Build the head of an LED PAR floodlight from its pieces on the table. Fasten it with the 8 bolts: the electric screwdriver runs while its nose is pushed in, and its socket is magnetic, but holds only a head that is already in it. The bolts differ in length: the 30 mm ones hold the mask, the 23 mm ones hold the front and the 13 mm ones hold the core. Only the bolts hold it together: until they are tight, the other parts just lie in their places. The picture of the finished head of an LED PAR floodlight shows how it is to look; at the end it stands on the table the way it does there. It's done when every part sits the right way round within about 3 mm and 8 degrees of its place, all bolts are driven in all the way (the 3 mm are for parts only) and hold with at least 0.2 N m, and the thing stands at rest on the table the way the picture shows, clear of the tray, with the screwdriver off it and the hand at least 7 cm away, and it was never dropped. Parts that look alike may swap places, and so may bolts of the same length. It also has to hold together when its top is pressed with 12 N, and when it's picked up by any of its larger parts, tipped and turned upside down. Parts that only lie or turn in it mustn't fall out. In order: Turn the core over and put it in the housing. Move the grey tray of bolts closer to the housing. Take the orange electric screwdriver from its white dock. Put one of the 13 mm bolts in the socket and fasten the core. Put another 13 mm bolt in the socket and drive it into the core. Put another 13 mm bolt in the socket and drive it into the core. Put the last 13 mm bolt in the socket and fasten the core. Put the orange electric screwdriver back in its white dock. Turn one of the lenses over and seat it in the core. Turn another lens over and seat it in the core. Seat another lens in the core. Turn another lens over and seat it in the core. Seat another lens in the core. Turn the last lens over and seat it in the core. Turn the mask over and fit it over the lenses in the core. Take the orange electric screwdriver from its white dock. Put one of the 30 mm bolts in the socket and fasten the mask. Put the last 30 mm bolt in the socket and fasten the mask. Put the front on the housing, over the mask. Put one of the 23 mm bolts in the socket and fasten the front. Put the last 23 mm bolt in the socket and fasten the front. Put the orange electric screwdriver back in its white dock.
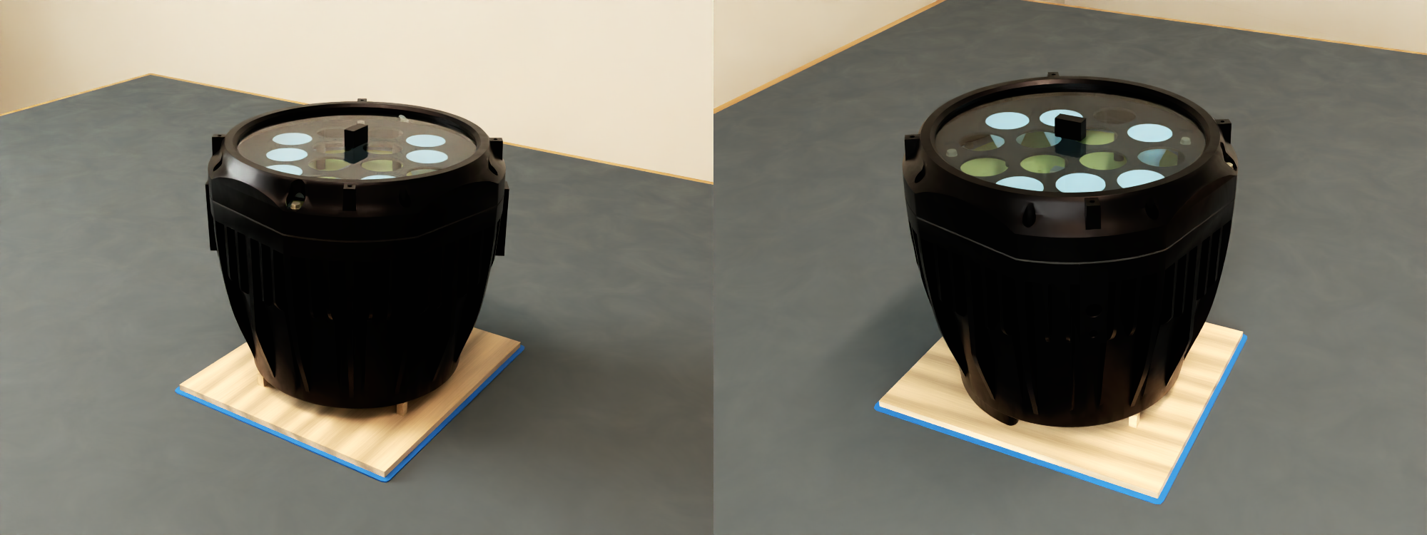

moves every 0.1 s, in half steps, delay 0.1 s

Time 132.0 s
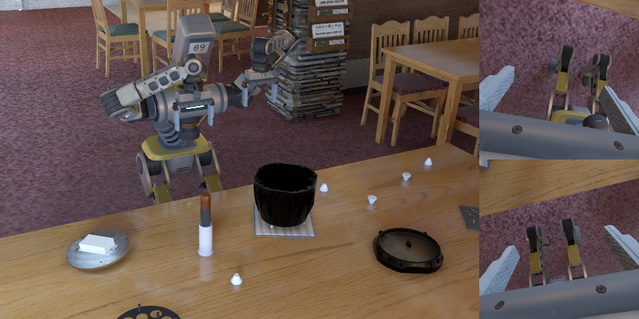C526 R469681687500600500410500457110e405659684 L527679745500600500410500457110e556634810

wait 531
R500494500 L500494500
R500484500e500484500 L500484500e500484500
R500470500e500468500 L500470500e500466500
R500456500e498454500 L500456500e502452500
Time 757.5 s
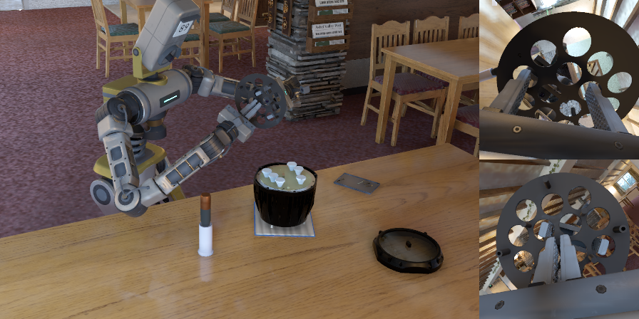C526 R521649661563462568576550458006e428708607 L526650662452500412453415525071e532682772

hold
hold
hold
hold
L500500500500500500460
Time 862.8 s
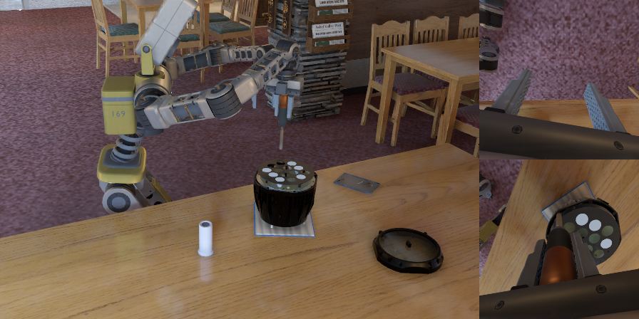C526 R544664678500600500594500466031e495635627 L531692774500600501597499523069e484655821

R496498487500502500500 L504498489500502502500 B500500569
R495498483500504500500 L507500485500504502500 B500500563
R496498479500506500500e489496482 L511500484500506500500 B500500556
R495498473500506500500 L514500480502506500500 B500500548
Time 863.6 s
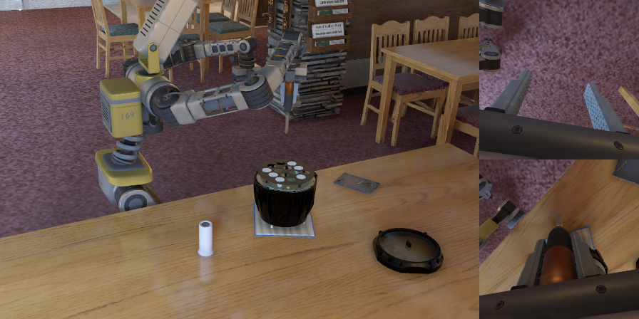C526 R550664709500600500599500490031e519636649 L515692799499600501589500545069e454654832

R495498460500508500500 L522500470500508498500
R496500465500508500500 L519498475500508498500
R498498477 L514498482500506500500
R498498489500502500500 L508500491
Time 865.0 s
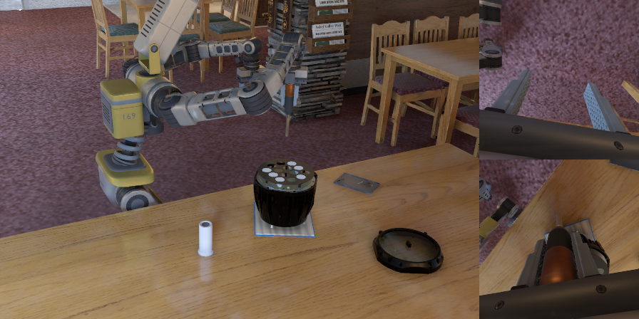C526 R552664703500600500599500484031e521638645 L522692794500600501592500540069e461653828

B544500497
R502500498 L504502499 B553500496
R500500498500502500500 L502500498500502500500 B559500496
R500500498 L502502498 B563500496
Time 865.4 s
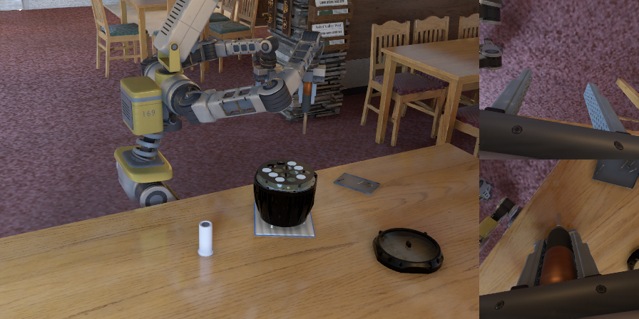C526 R569664709500600500599500483031e534638650 L540692801500600501592500539069e476653834

R500498498 L502500498 B564499495
B563499495
B559500496
B552500496
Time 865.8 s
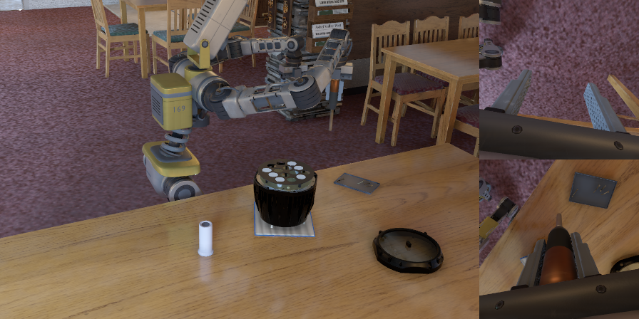C526 R594664719500600500598500481031e558638660 L567692811500600501593500537069e503653845

R498498502 L496500501 B543500497
L496498499 B533500497
R498498502 L496498501 B522500498
R497496504500498500500
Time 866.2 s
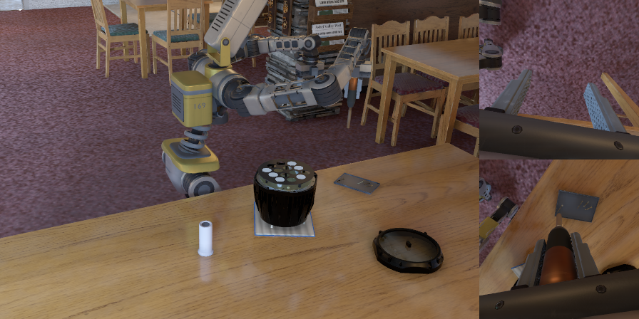C526 R611664726500600500598500480031e576638668 L584692818499600501593500536069e523653854

B501500496
R496496491500502498500 L501498494 B499500488
R496498479500506500500 L511500484500504500500 B500500478
R496500469500506500500 L517502473500506500500 B500500469
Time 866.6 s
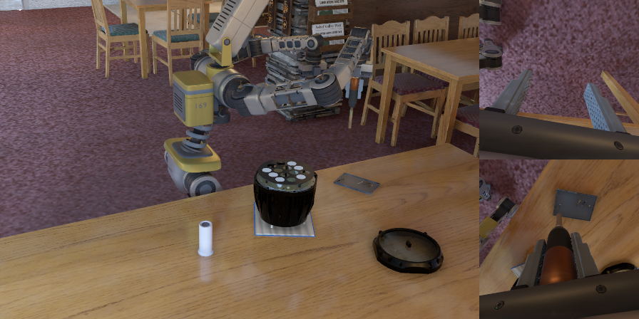C526 R610664722500600500597499477031e575638667 L586692815500600501594500534069e525653853

R491498464500506500500 L516500468500508500500 B500500460
R489498463500508500500 L514498468500508500500 B501500451
R488498465500508500500 L514498468500508500500 B501500444
R487498469500508500500 L514500470500508500500 B500500438
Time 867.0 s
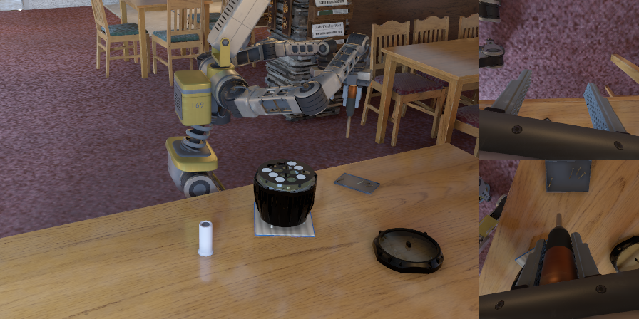C526 R603664698500600500592500460031e562640651 L596692794499600501599500516069e541653841

R485498473500508500500 L509500473500506498500 B500500432
R486498477500506500500e481500484 L504498476500506498500 B500500427
R488498479500504500500 L504500478500506500500 B500500423
R489498484500504500500 L503500482500504500500 B500500420
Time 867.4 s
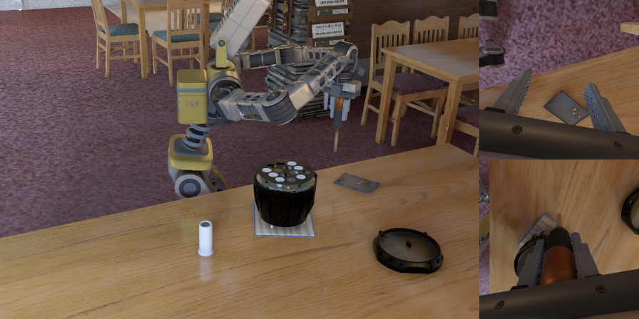C526 R583664665500600500576500435031e528642630 L605692759500600501599500486069e564652816

R490498488e487498493 L501500486 B500500419
R493498495500502500500 L500500492500502500500 B500500419
R496498499 L499500496 B500500419
L500500500 B500500421
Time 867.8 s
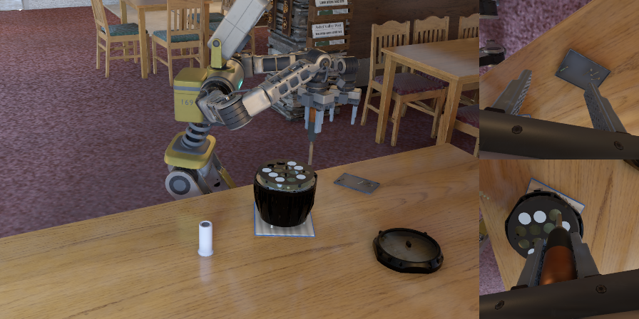C526 R557664641500600500556500417031e495642621 L603692726500600501592501461069e578652791

R504498503 L501500504 B500500424
R509498506500498502500 L502500511498498500500 B500500429
R513498508500496502500 L503500515498496500500 B500500434
R517498509500496500500 L507500518500494500500 B500500440
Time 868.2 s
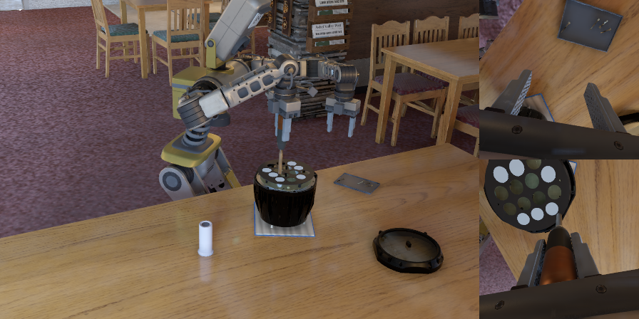C526 R534664627499600500538500408031e469641621 L596692701500600501582500443069e585652771

R521498510500496498500 L508500520 B500500447
R524498511500494500500 L510500524500494500500 B500500455
R530498512500492500500 L513500527500492500500 B500500463
R532498512500492500500e533498500 L515500529500492500500 B500500472
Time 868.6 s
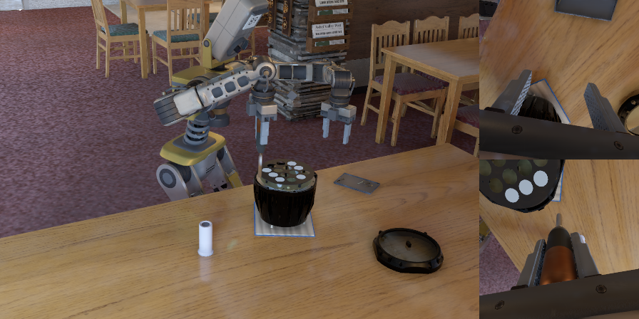C526 R522664623500600500530500404031e458640623 L591692691501600501577500436069e589653761

R534498513500492500500 L514500531500492500500e512496533 B500500482
R536498513500492500500 L516500534500492500500 B500500491
R536498515498492500500 L516498532500492500500
R530500512500494500500 L513500527500494500500
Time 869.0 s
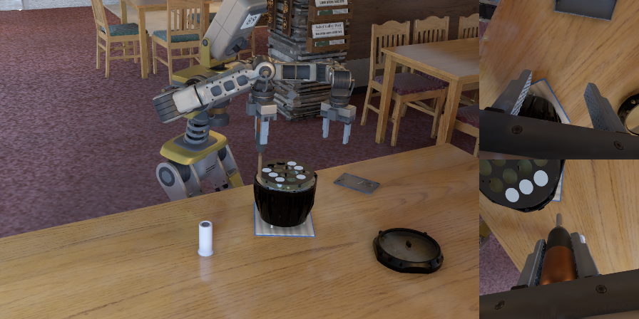C526 R525664624500600500532500405031e458638624 L592692693501600501578500437069e592653763

R521498508500496500500 L509500518500496500500
R509498504 L504500511
hold
hold
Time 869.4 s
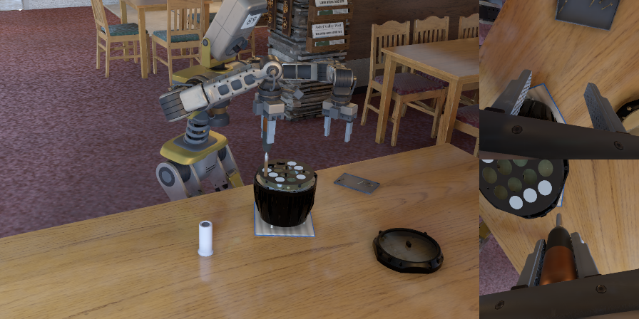C526 R528664625500600500534500406031e461638625 L593692696501600501579500439069e593653765

hold
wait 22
L502504502
L507510505500502500500
L518522512500506500490
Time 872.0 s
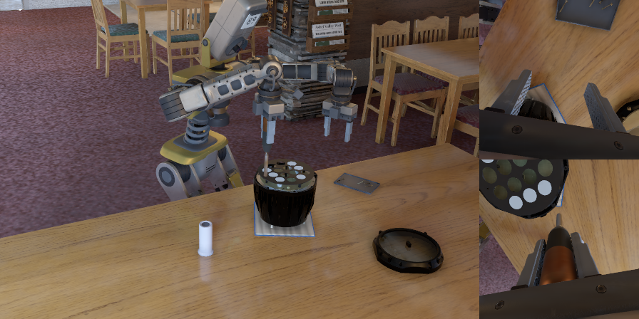C526 R528664625500600500533500406031e461638625 L593692696501600501579500439069e593653765

L528536515500510500500
L539550522500512500482
L550564526500514500500
L557574531500516502482
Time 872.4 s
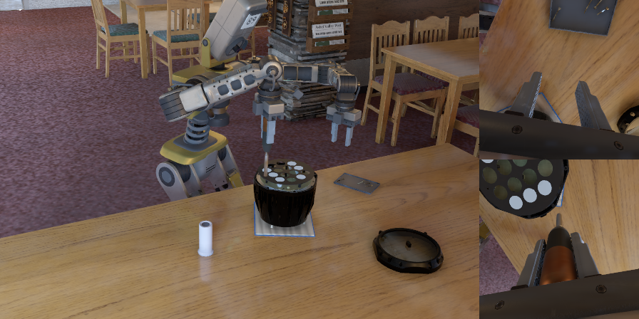C526 R528664625500600500533500406031e461638625 L600701700501600501574500433041e595659771

L558580535500518502500
L558580535498518500491
L559582533498518500500
L555580531500518500500e501526518
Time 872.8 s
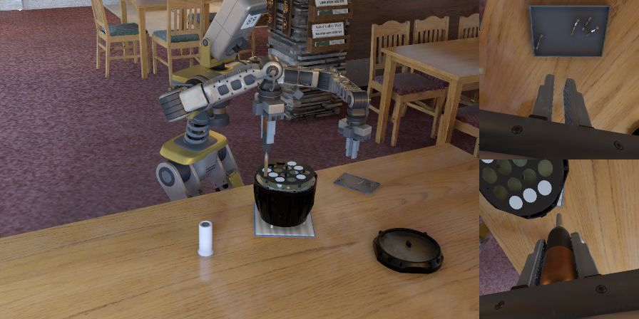C526 R528664625500600500533500406031e461638625 L612716706500600501566500425014e596665776

Re500500500 L550574528500516500500
L540560524500512500500
L527550517498508500500
L516542511
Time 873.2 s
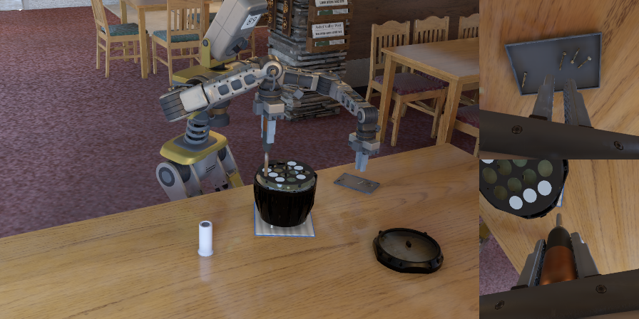C526 R528664625500600500533500406031e461638625 L623734712499600500556501417014e595671778

L509524504500502498500
L502512500
L500504500
hold
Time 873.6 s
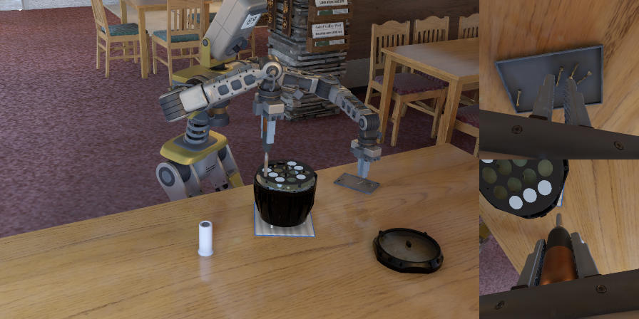C526 R528664625500600500533500406031e461638625 L625738713500600500555500416014e595673778

hold
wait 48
L498502498
L497504495
L493510495500500500496
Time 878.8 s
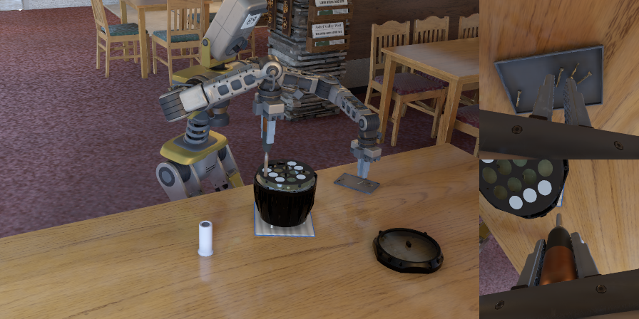C526 R528664625500600500533500406031e461638625 L625739713500600500555500416014e595673778

L487518492
L484522489
L486520489
L491518494
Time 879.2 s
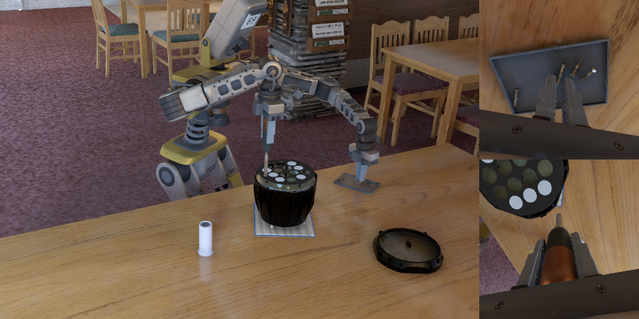C526 R528664625500600500533500406031e461638625 L622742711500600500555500416009e595675777

L496514497
L500512498
L500508498
L500506500
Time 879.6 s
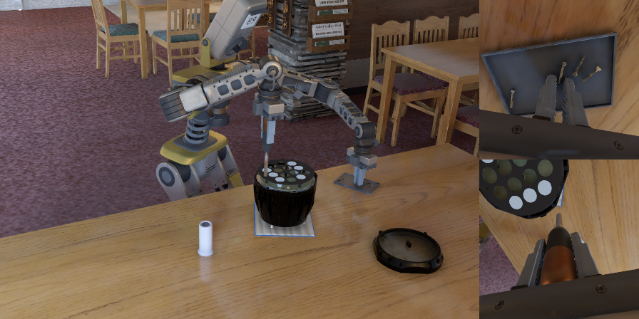C526 R528664625500600500533500406031e461638625 L621745710500600500555500416009e594677775

hold
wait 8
L500506500500500500491
hold
hold
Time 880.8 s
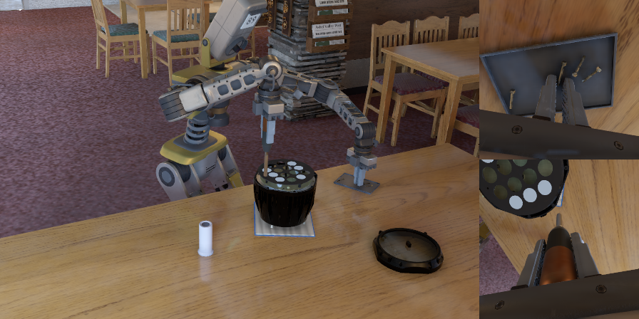C526 R527664625500600500533500406031e461638625 L621745710500600500555500416002e594677776

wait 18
L500504500
L500498500
L498492502
L495482503
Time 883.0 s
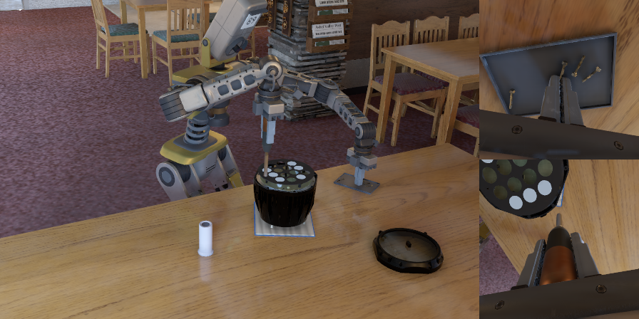C526 R528664625500600500533500406031e461638625 L621745710500600500555500416002e594677775

L493482505
L492494509
L493506507
L495514503
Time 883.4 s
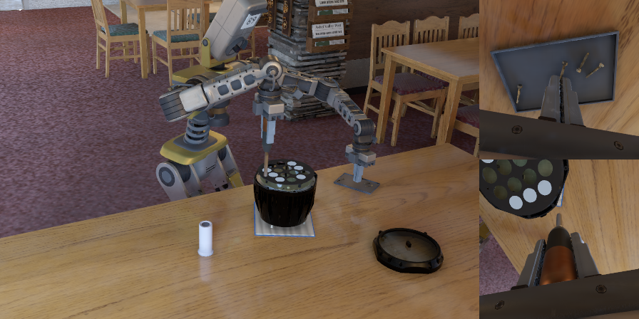C526 R528664625500600500533500406031e461638625 L620743712500600500555500416002e595675778

L500514502
L500510500
L500506500
hold
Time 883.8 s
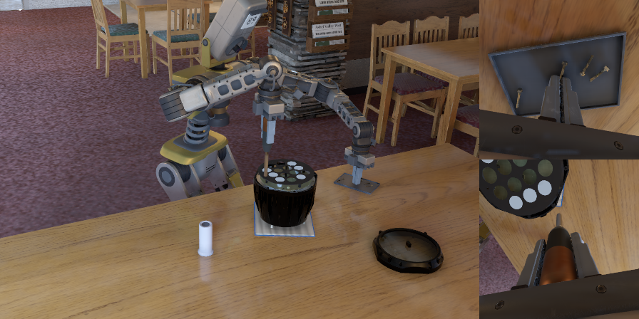C526 R528664625500600500533500406031e461638625 L619745712500600500555500416002e594677778

hold
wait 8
L500502500500500500514
L500502500500500500505
hold
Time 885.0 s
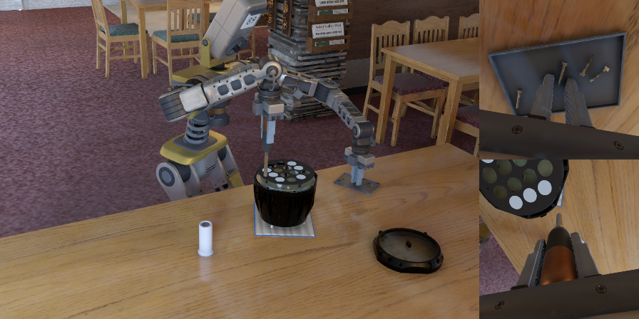C526 R528664625500600500533500406031e461638625 L619745712500600500555500416016e594677778

L500502500
hold
hold
L500502500500500500508
hold
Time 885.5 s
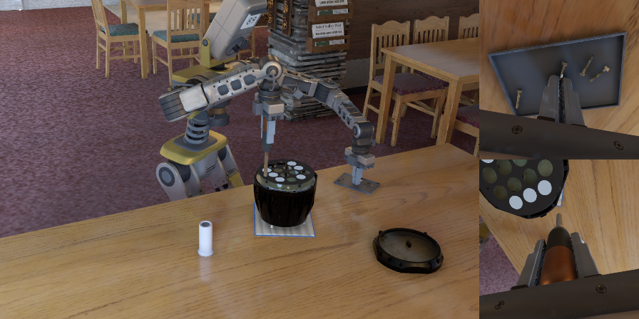C526 R528664625500600500533500406031e461638625 L619745712500600500555500416011e594677778

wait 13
L500500500
L500498500
L500492500
L500484502500504500500
L500476502500508500500
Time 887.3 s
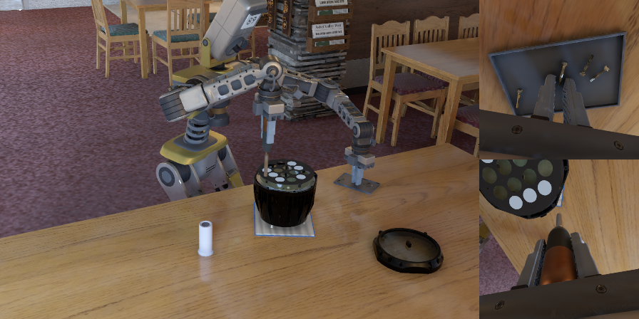C526 R528664625500600500533500406031e461638625 L619745712500600500555500416012e594677778

L500472500500516500500
L502472500500528500500
L502474500500540500500
L502478502500550500500
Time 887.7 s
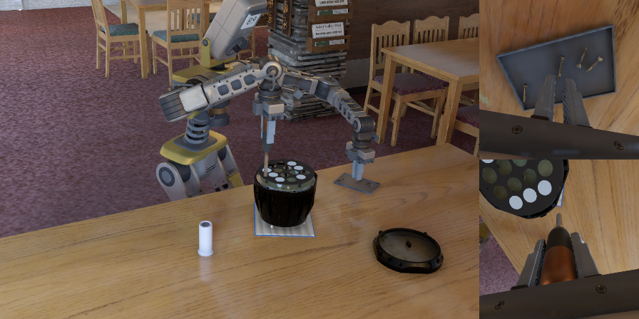C526 R528664625500600500533500406031e461638625 L620739712500600500540500408012e595674779

L502482502500558500500
L502486500500560500500
L502488500500562500500
L502488502500564500500e502488500
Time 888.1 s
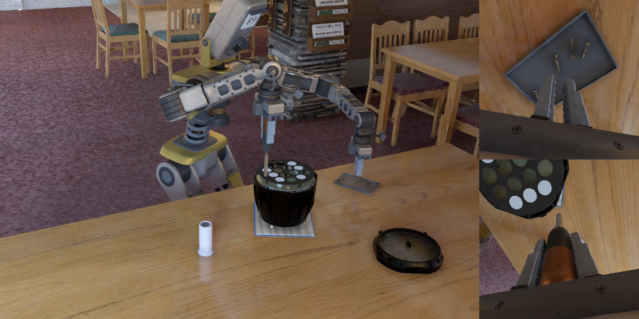C526 R528664625500600500533500406031e461638625 L620735712500600500498500400012e596672780

L504490503500564500500
L504490503500562500500
L502492502500562500500
L502492502500562500500
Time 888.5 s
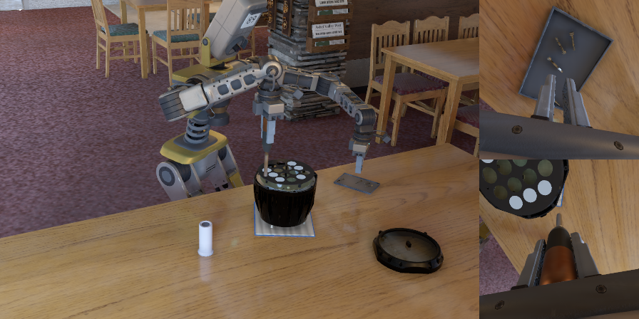C526 R528664625500600500533500406031e461637625 L621733713500600500458500409012e596671780

L502494502500562500500
L502494500500564500500e502490498
L502496500500564500500
L502496500500562500500
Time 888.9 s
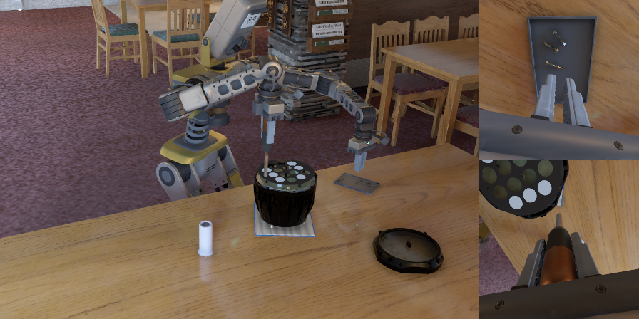C526 R528664625500600500533500406031e461638625 L621731713500600500421500439012e596670781

L502496502500562500500
L502498502500564500500
L502500502500564500500
L502500502500562500505
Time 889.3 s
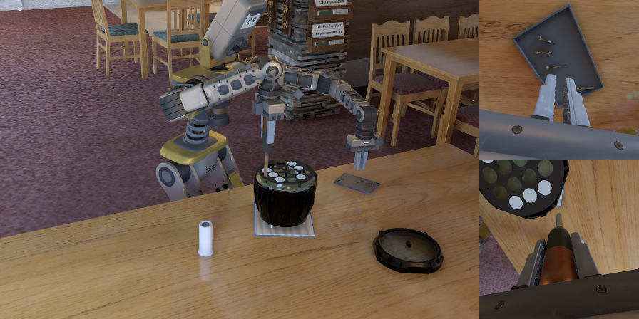C526 R528664625500600500533500406031e461638625 L621731713500600499402500482012e596669781

L502500502500562500500e500494498
L502502502500562498497
L502504500500562498500
L502506502502562500500
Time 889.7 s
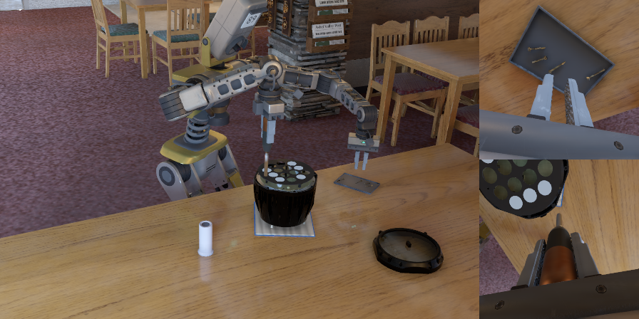C526 R528664625500600500533500406031e461637625 L622731713500600499404500528014e596668781

L504506503500562500500
L501510504500560500500
L501518504500550500500
L502522502500540500500
